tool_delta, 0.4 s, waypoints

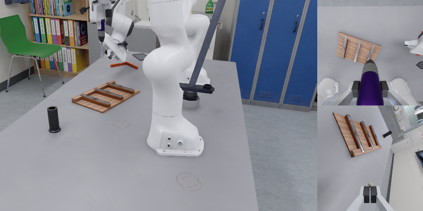R -262 504 1667, -17 46 -87, -60 -75 -28, 2. L -273 289 1478, 0 100 -1, 19 0 98, 35. Camera 632, 2 44 90, 100 -5 0

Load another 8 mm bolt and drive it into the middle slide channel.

R533527554486515555501 L500500499501499500465
